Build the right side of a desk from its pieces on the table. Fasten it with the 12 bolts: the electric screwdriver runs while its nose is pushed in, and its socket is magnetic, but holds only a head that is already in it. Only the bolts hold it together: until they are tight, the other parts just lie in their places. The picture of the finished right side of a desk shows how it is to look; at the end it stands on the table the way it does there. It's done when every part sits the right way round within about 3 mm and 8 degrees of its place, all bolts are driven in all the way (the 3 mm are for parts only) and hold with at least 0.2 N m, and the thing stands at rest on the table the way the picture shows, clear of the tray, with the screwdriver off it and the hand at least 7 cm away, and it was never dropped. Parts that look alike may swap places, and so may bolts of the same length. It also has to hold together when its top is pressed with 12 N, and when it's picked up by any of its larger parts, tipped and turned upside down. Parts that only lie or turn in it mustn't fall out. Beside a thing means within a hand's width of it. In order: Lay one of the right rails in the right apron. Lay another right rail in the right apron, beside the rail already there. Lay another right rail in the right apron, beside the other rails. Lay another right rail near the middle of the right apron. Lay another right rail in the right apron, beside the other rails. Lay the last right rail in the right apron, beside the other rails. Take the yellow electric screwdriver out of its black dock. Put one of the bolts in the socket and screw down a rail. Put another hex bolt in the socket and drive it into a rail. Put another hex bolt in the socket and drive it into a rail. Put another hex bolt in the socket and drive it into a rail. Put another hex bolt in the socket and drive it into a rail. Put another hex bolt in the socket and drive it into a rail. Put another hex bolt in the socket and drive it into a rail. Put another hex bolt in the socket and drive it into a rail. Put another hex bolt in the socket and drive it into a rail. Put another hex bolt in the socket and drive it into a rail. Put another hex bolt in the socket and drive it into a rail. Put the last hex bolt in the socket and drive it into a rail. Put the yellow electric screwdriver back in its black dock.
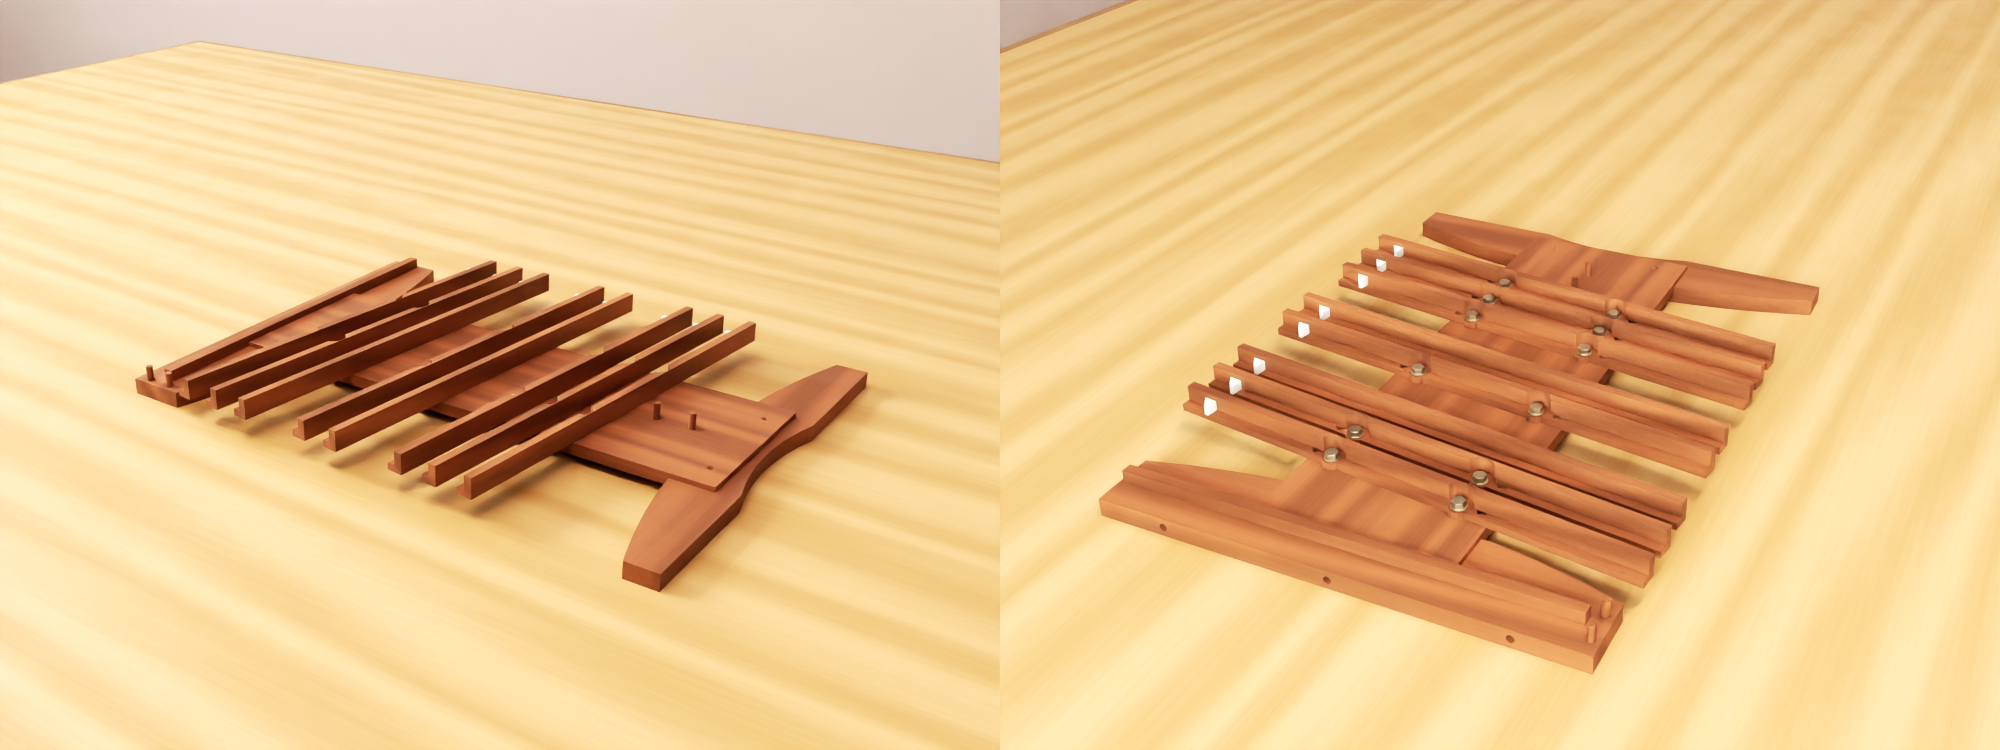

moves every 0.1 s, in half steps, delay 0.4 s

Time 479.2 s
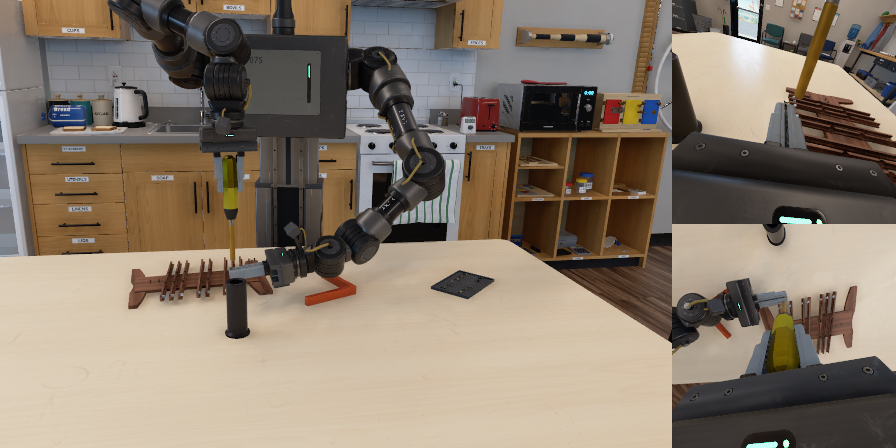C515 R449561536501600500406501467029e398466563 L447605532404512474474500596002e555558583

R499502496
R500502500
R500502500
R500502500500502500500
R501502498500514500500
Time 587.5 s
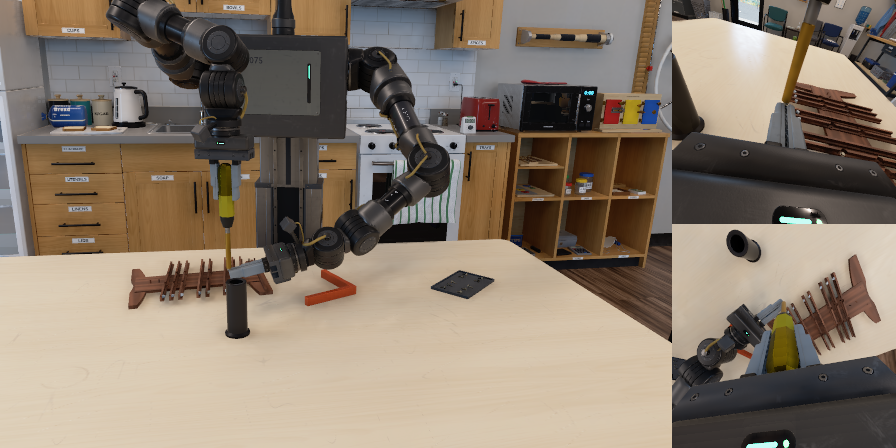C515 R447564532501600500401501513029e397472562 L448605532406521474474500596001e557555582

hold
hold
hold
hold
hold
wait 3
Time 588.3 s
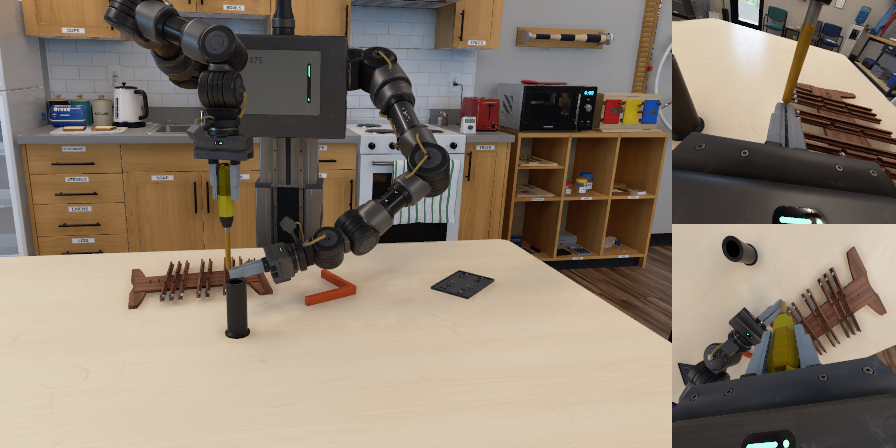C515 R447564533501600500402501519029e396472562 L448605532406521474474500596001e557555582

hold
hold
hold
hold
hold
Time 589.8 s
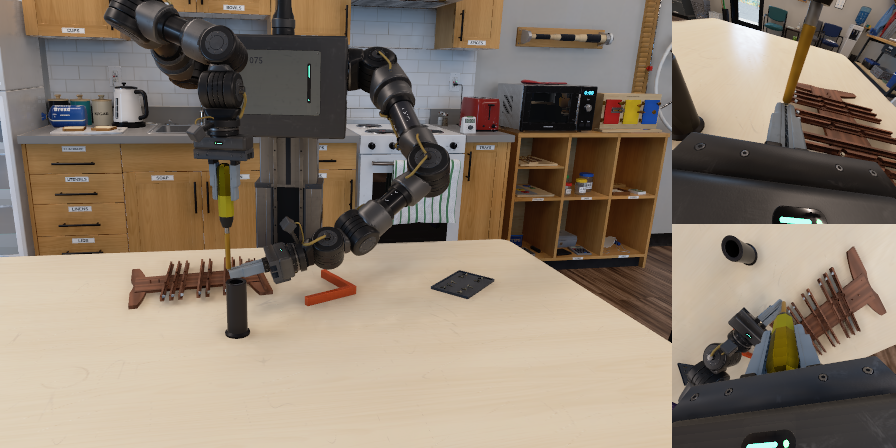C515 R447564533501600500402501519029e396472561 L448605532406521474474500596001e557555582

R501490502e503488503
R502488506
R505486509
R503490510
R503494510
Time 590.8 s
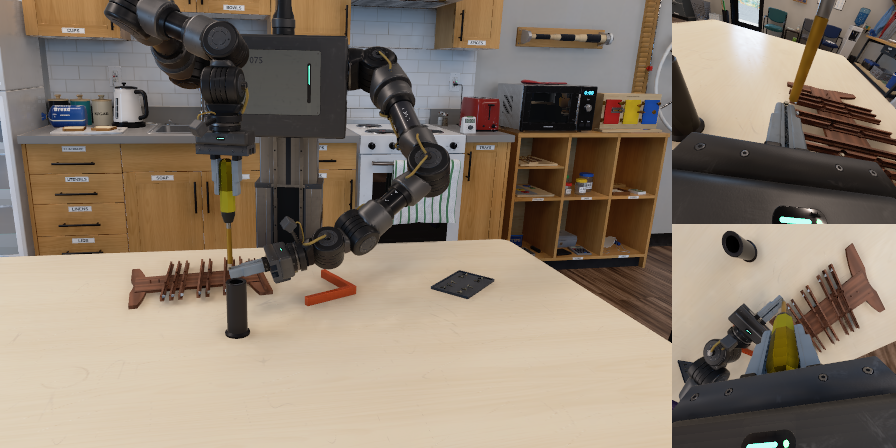C515 R448562535501600500402501519029e396470562 L448605532406521474474500596002e557555582

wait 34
R499498498
R498500494
R500504492
R500504494
R501504498
hold
R500502500
R499502498
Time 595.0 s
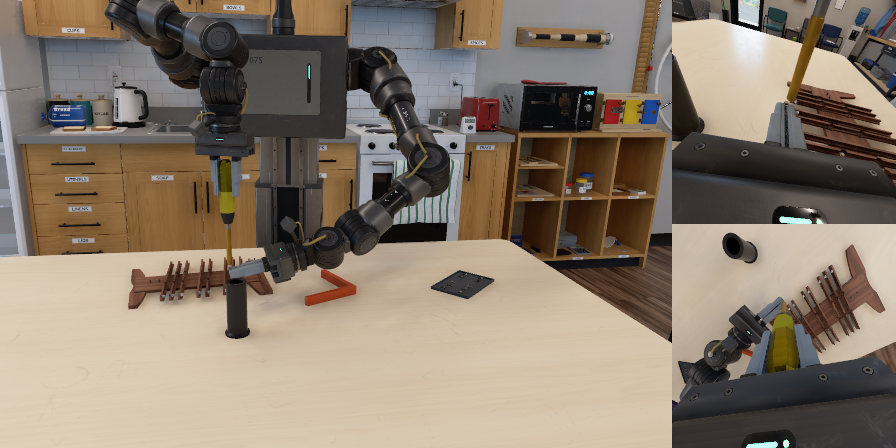C515 R447563533501600500402501519029e397471562 L448605532406521474474500596002e557555582

R499502498
R499502498
R498500499500504500500
R496500501500510500500
R497500503500514500500
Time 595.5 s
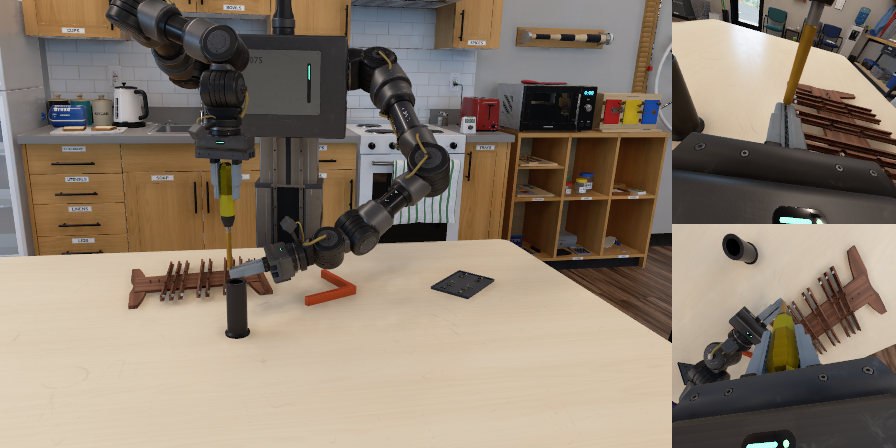C515 R448564533501600500402501519029e397471562 L448605532406521474474500596002e557555582

R497498505501514502500
R501498504501506502500
R503498503501494502500
R505498503501482502500
R502496501501474502500
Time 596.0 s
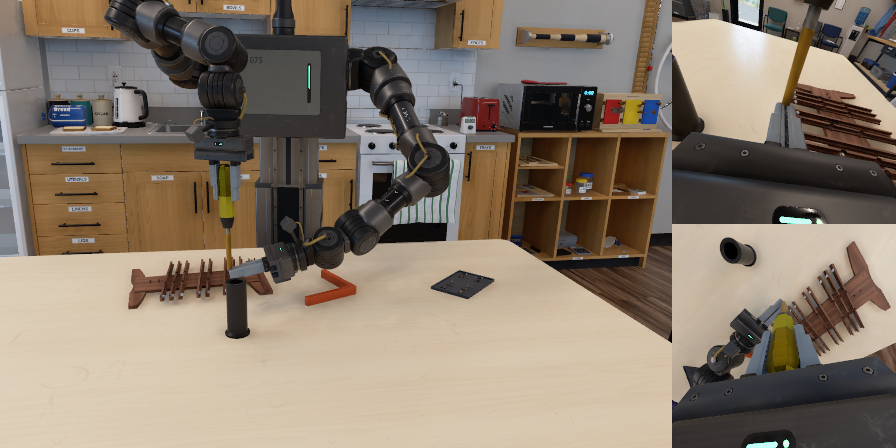C515 R447565533502600500403501526029e396472561 L447605532406521474474500596002e557555582

R502496499502476499500
R498498499502482499500
R498498501500496500500
R499498502500508500500
R499498502500514500500
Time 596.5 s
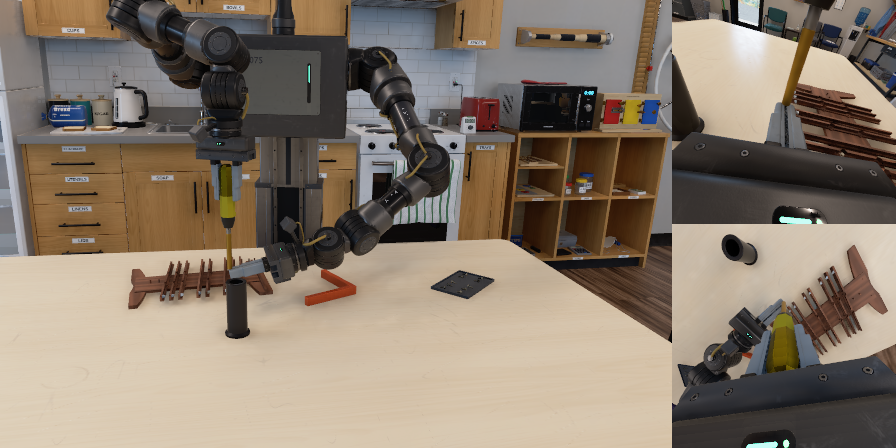C515 R448565533500600500401500515029e397471562 L448605532406520474474500596002e557555582

R501498502502514499500
hold
R501500502501504502500
hold
hold
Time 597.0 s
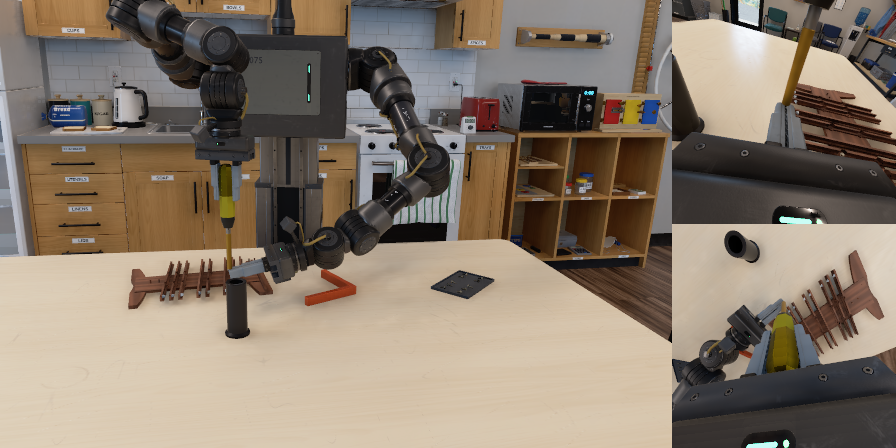C515 R448565533501600500401501516029e397472561 L448605532406521474474500596001e557555582

R499498502502500499500
hold
hold
hold
hold
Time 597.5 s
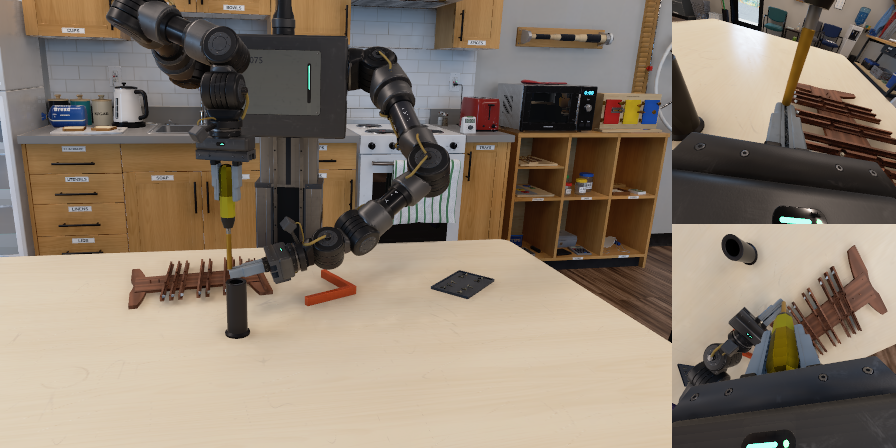C515 R448565533500600500402500519029e397472561 L448605532406521474474500596002e557555582

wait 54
L500498500500500500514
L500500500500500500508
hold
hold
hold
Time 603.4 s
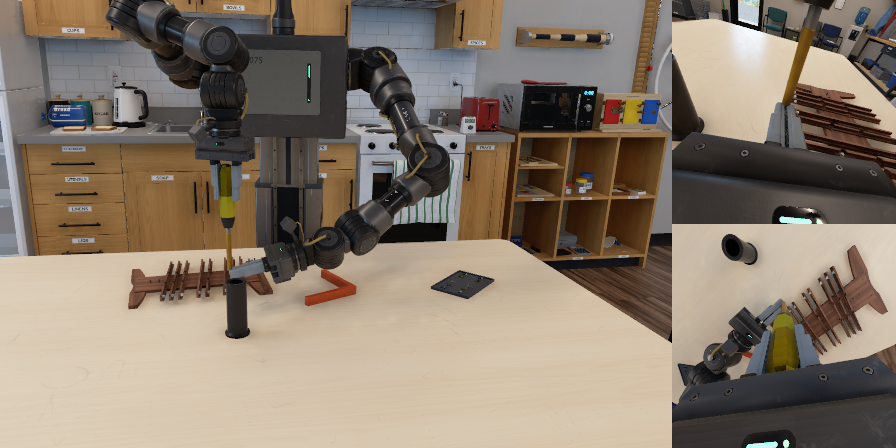C515 R448565533501600500402501519029e397472561 L448605532406521474474500596002e557555582

R498496499 L501498502500502500500
R493490498 L504498499499502498500
R488488503 L498502494500508494500
R485486514 L489504489499516488500
R483490529 L473506485498526484500
R483496546e471486506 L457510487498534478500
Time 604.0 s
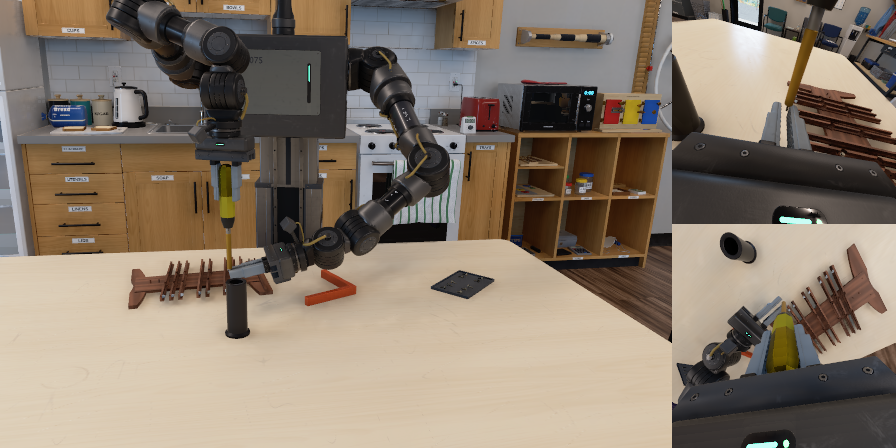C515 R447564533501600501402500519029e397472562 L448605532405521475474500597010e557555582

R486506562 L452512500498538476500
R491512575 L459510517497542474490
R496518584 L472510541498542476500
R497522588 L476506558498542478500
R494520586 L489508580498542478500
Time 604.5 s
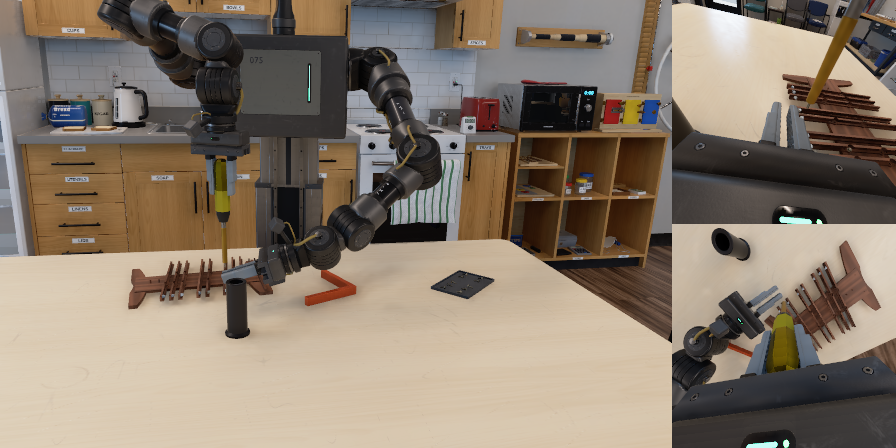C515 R444563540501600500402501519029e390469563 L442607529406533494495504600010e544545571

R492516585e498504499 L497508596499540480500
R489518582 L502510599500536484500
R491520575 L503514588501528487500
R493522560 L503518564500520492500
R498520538 L502520537501512496500
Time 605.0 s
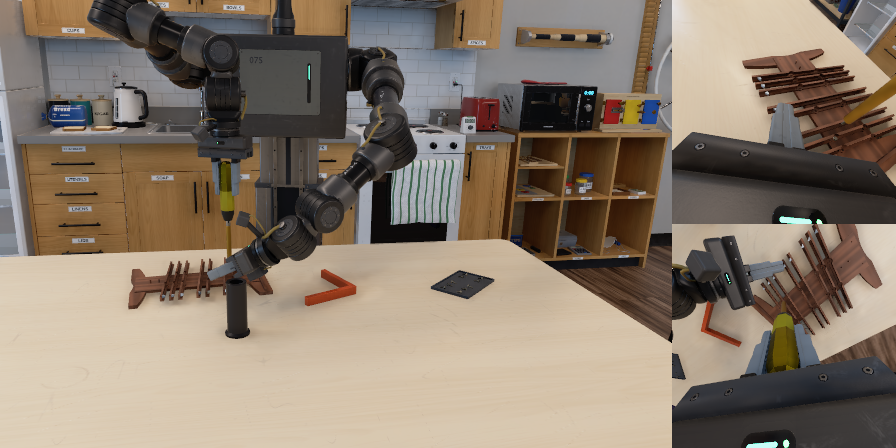C515 R442568561501600500402501519029e386472562 L436609543418551526532503595000e531533564

R499516521 L500518516
R501510510 L500512506
R501504504 L501506502
L501502502
hold
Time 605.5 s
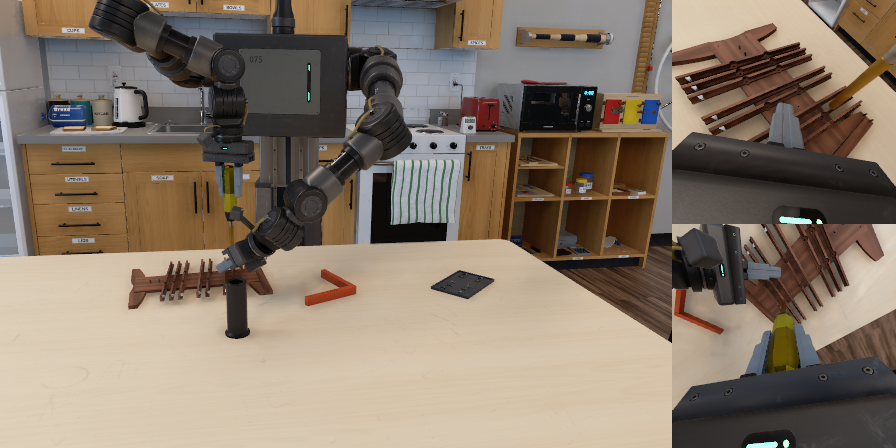C515 R440574576501600501402500519029e388476561 L436613560429558541550500587000e528532564

hold
hold
R500498500
hold
hold
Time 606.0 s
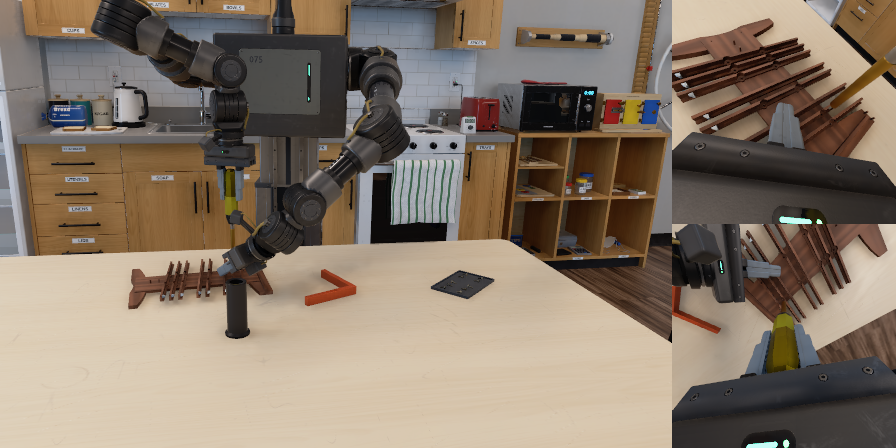C515 R440575577501600501402500519029e389477560 L436615560429558541550500587000e527532564

hold
hold
hold
hold
hold
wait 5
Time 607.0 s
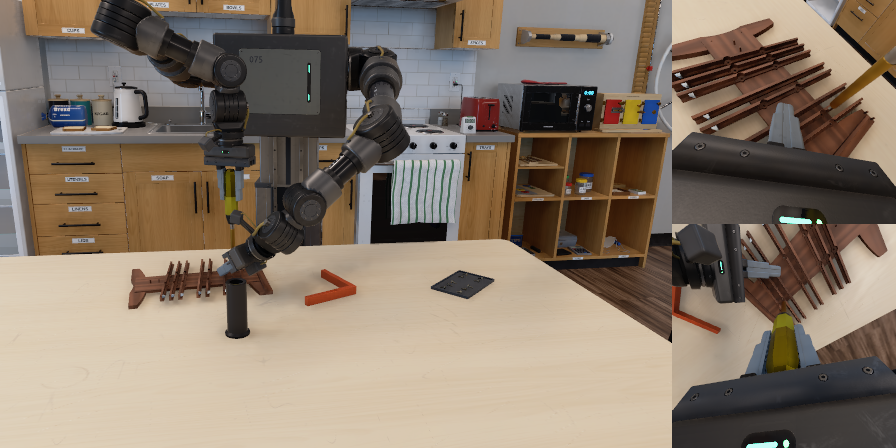C515 R440575577501600501402500519029e389477560 L436615560429558541550500587000e527532564

hold
hold
hold
hold
hold
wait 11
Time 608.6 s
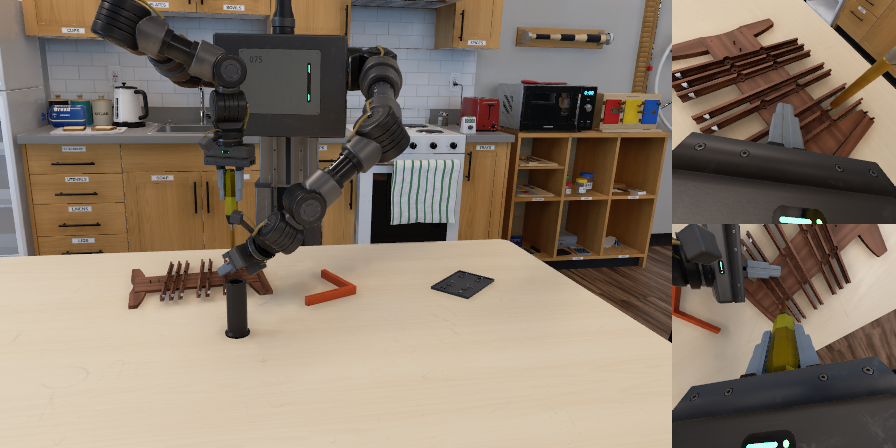C515 R440575577501600501402500519029e389477560 L436615560429558541550500587000e527532564

hold
hold
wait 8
R500500500
R501502498
R503506495
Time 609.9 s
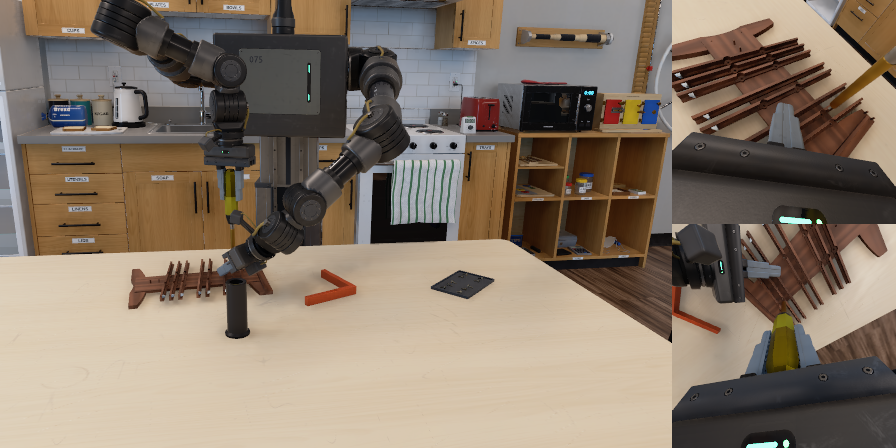C515 R440575577501600501402500519029e389477560 L436615560429558541550500587000e527532564

R503508495
R501510496
R501508498
R500506500
R501504502
R501504502
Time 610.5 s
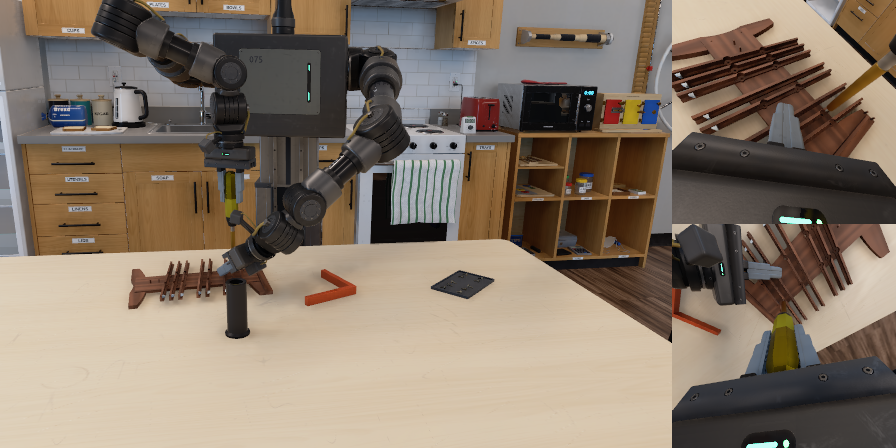C515 R441577576500600501402500519029e389479560 L436615560429558541550500587000e527532564

hold
R500502500
R500500500
hold
R502496501
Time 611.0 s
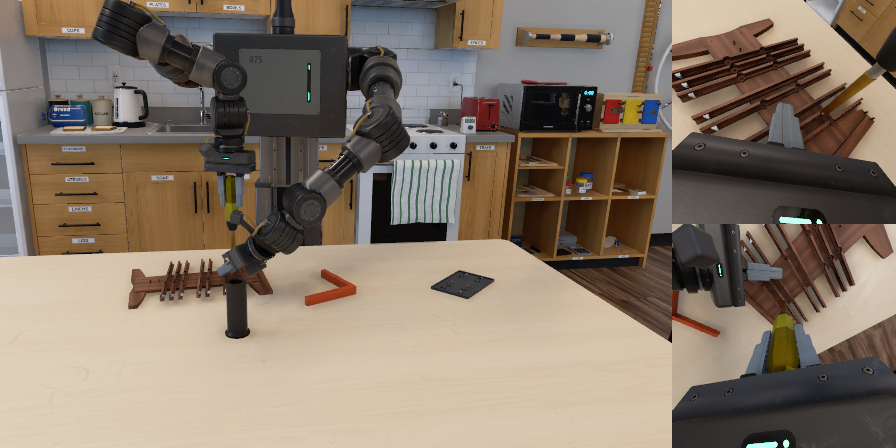C515 R441579576501600501402500519029e389480560 L436615560429558541550500587000e527532564

R503496503
R501498502
R498500501
hold
R499502498
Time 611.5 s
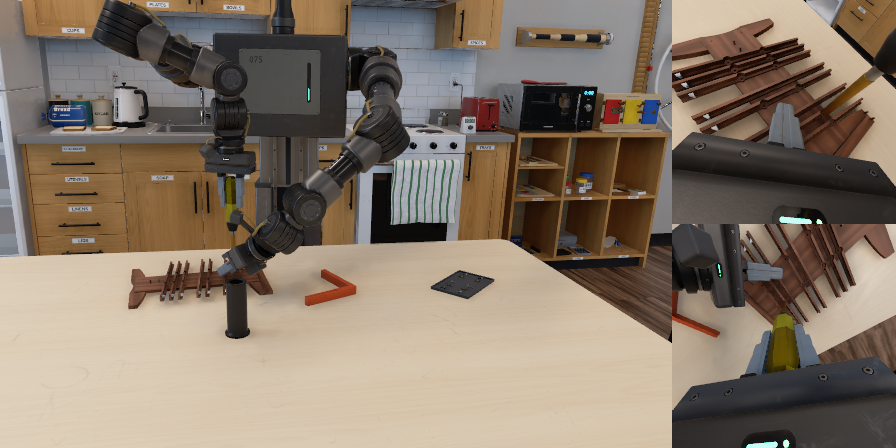C515 R441579576501600501402500519029e389480560 L436615560429558541550500587000e527532564

hold
R502504499
R502506501498500501500
R501510502
R500496500500500500500
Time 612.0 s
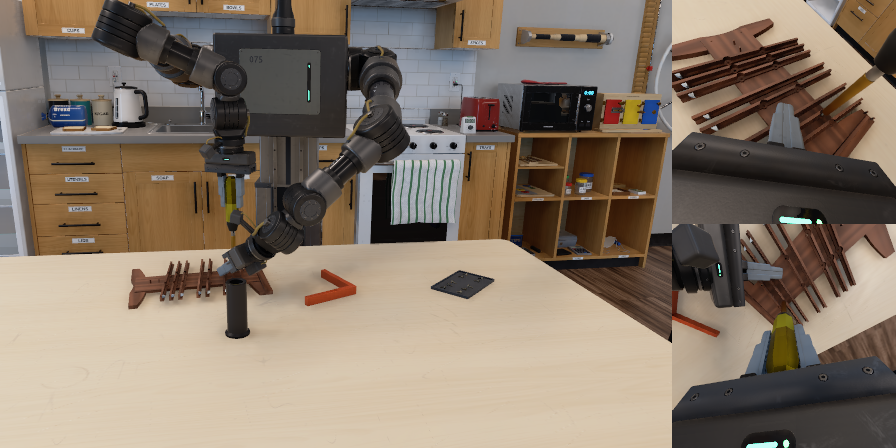C515 R441579576501600501402500519029e389481560 L436615560429558541550500587000e527532564

hold
hold
hold
hold
hold
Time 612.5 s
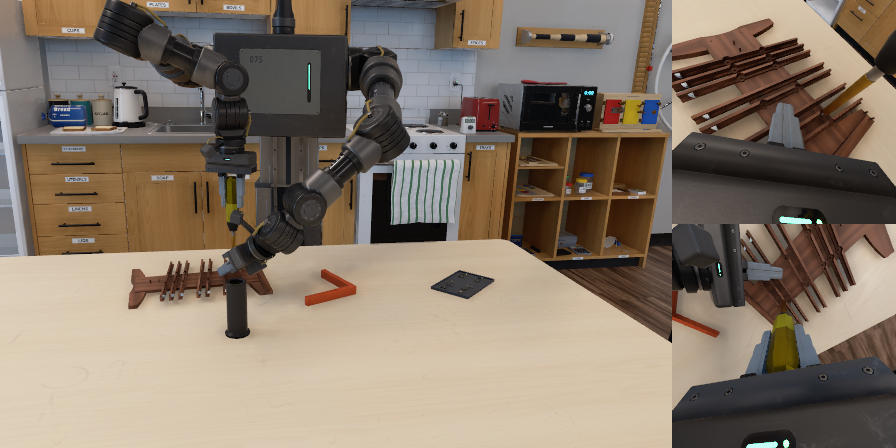C515 R441579576500600501402500519029e390480560 L436615560429558541550500587000e527532564

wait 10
R500496500
R499498498
R501500496
R502500499
R502498501498500501500
R501498504
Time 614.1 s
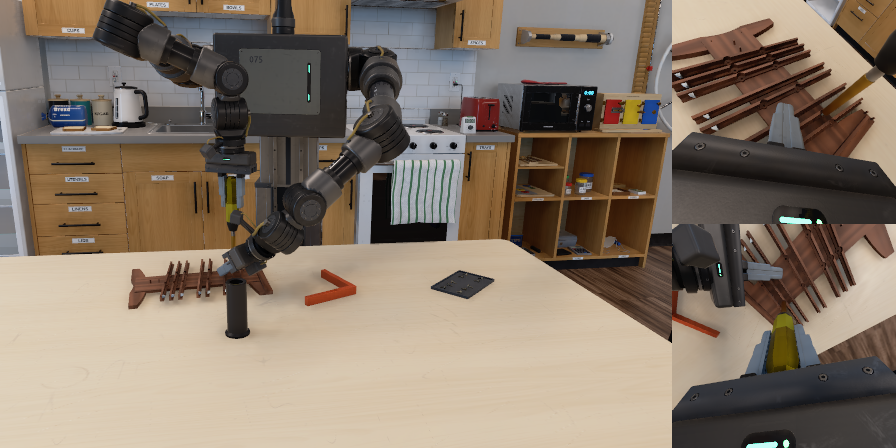C515 R441579576500600501402500519029e390480560 L436615560429558541550500587000e527532564

R499498504
R496498501
hold
R499498496
R501498498
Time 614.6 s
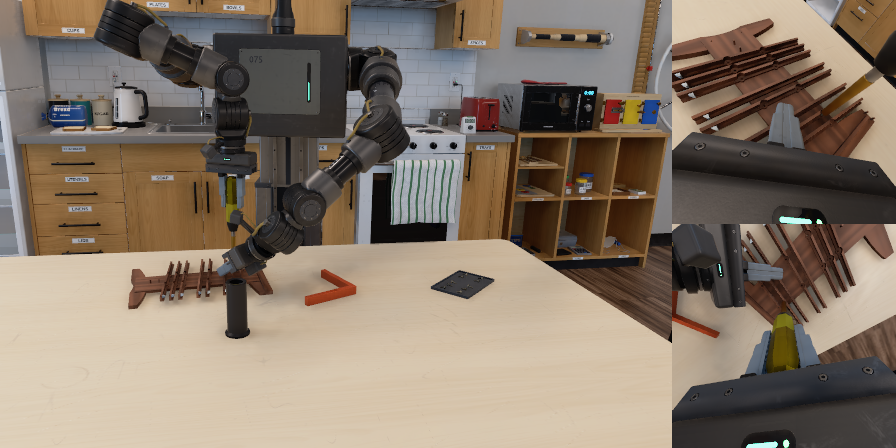C515 R441579576500600501402500519029e390481559 L436615560429558541550500587000e527532564

hold
R502500499
R500502500
R500504500
R498506501
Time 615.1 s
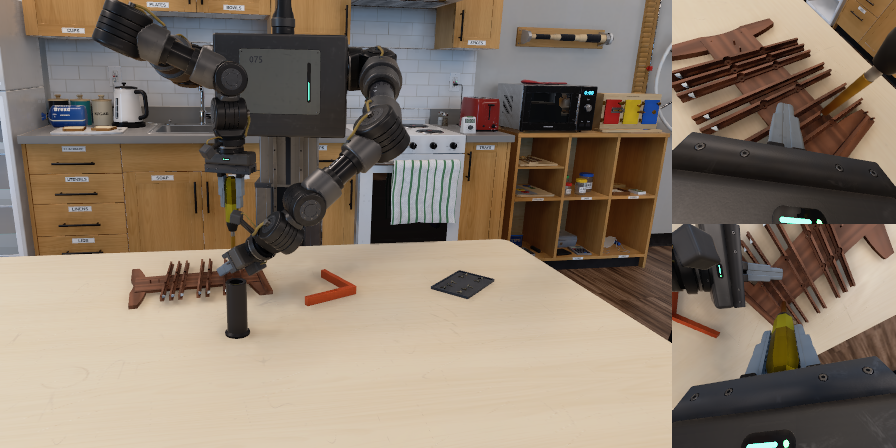C515 R441579576500600501402500519029e390481560 L436615560429558541550500587000e527532564

R498506501
R496508501
R500498500
hold
hold
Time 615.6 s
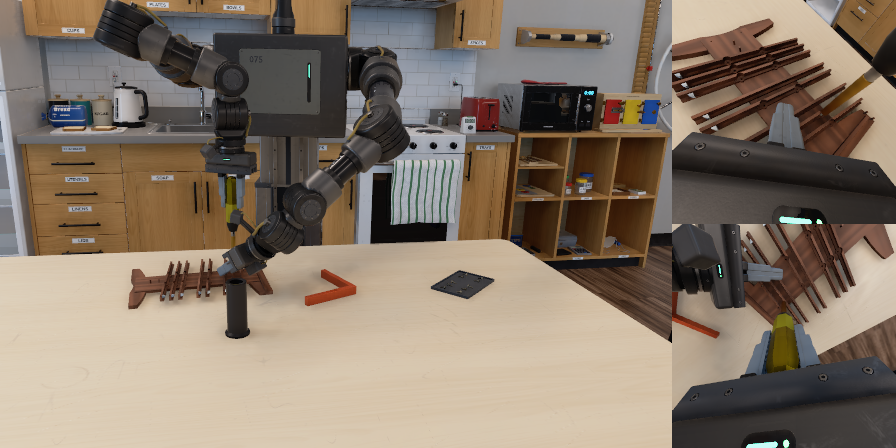C515 R441579576500600501402500519029e390481559 L436615560429558541550500587000e527532564

hold
hold
hold
hold
hold
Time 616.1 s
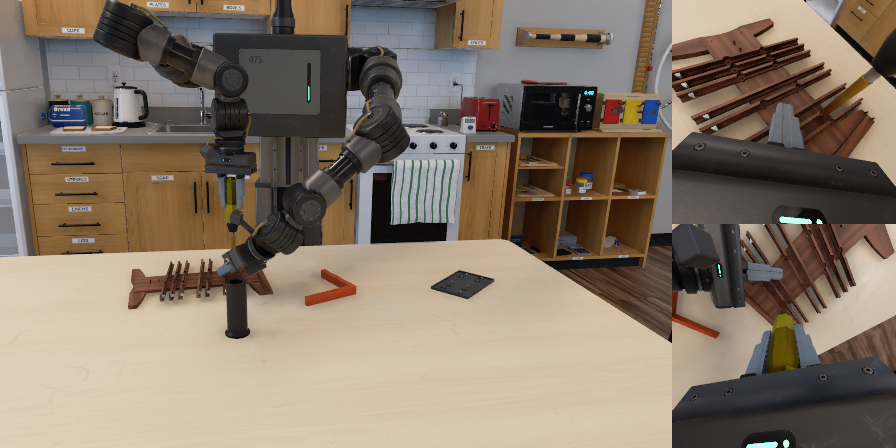C515 R441579576500600501402500519029e390481559 L436615560429558541550500587000e527532564

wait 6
R498498501
R498500501
hold
hold
R498500501
R498502501
R498504501
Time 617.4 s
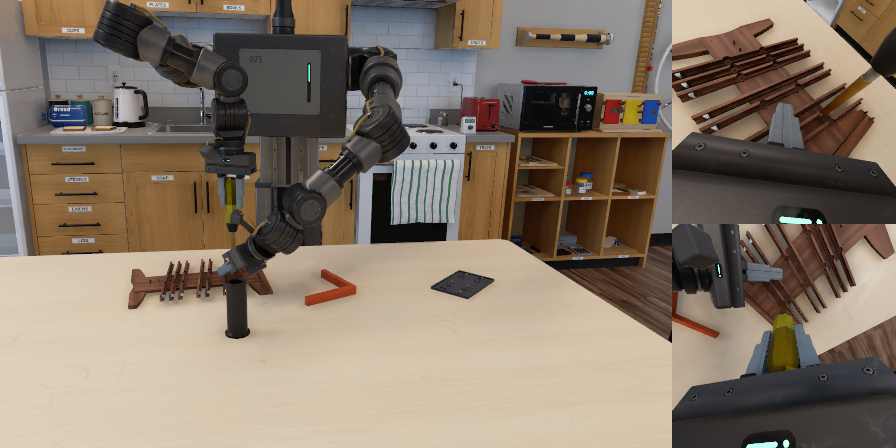C515 R441580576500600501402500519029e389481559 L436615560429558541550500587000e527532564

hold
R499502498
R499504498
R499506498
R500508500
R500498500
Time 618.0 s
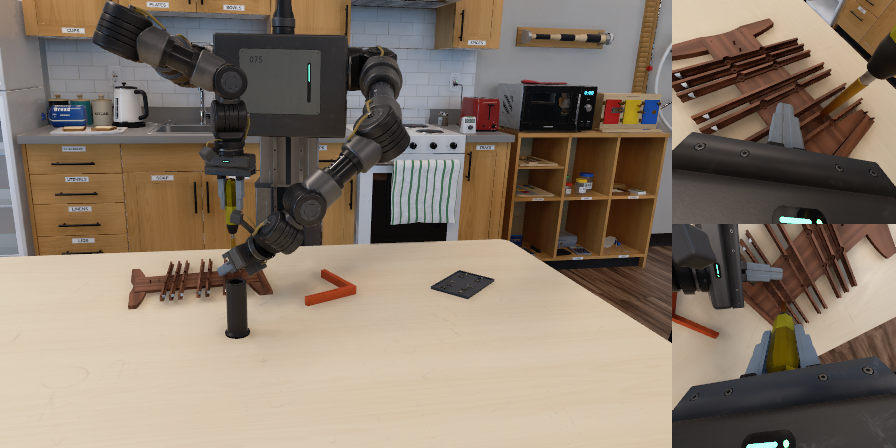C515 R441581576501600501402500519029e389482559 L436615560429558541550500587000e527532564

hold
hold
hold
hold
hold
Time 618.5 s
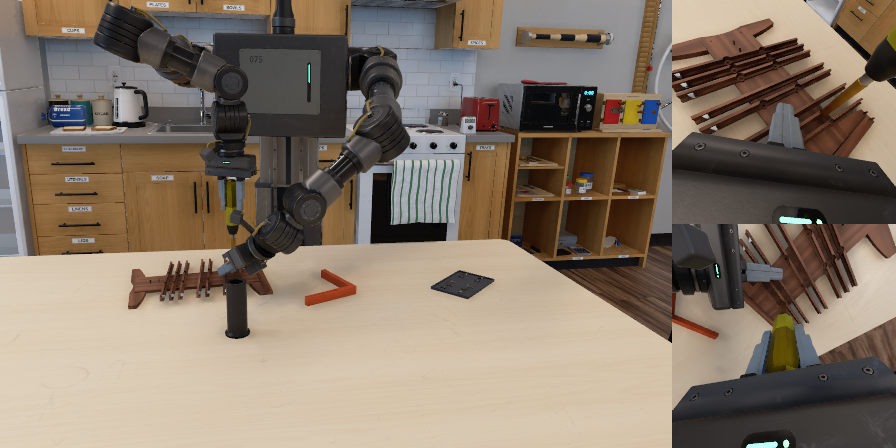C515 R441581576500600501402500519029e390482559 L436615560429558541550500587000e527532564

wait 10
R499504498 L500502500
R500508500 L500504500
R500510500 L500508500
R500510500 L499508498
R499510498 L500508500
L502508501
R498508501 L502510501
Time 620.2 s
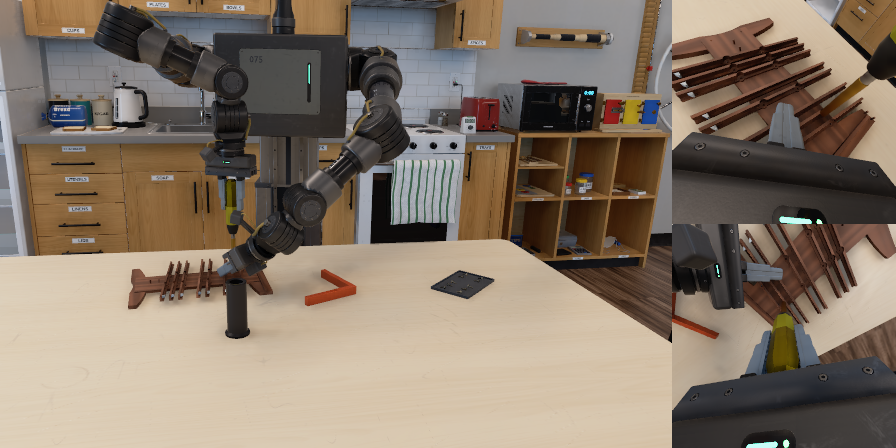C515 R441581576500600501402500519029e390483559 L436615560429558541550500587000e527533564

L502512501
hold
hold
hold
hold
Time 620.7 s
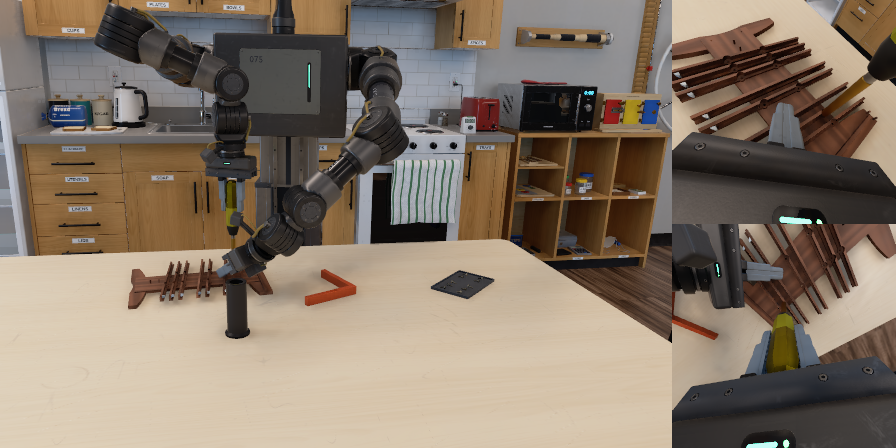C515 R441582576500600500402500519029e390483559 L436616560429557541550500587000e527533564

hold
R498508501
hold
R499508498
R499508498
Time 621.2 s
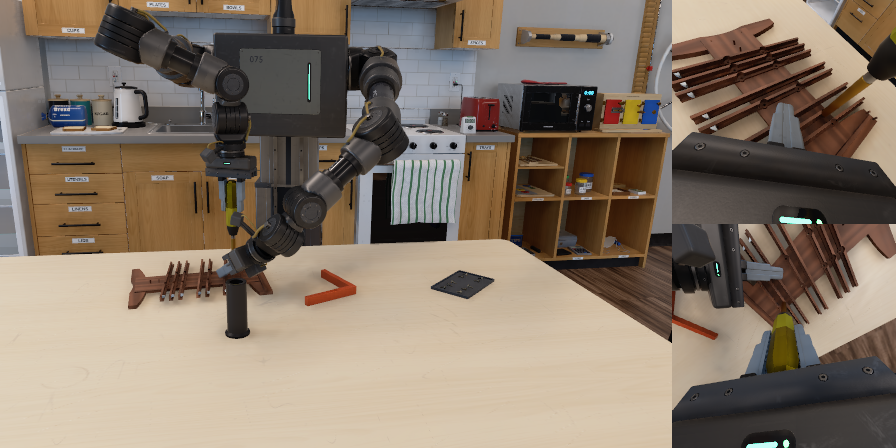C515 R441582576500600500402500519029e390483559 L436616560428557541550500587000e527534564

hold
hold
hold
R499508498
hold
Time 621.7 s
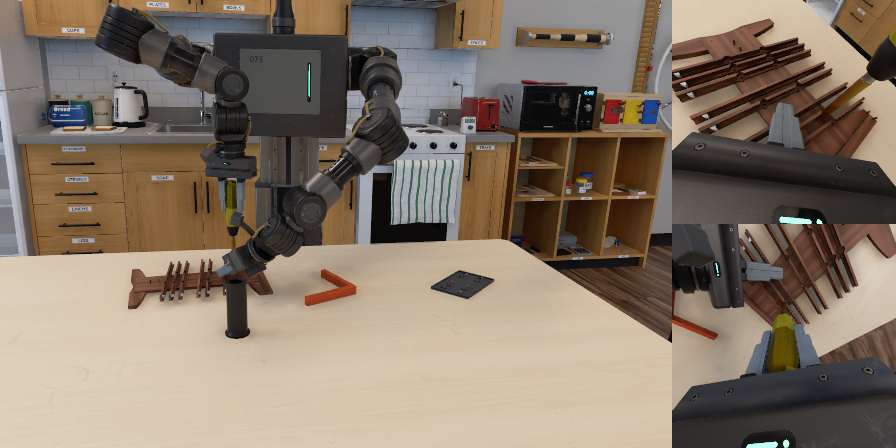C515 R441582576500600500402500519029e390483559 L436616560428557541550500587000e527534564

hold
hold
hold
hold
hold
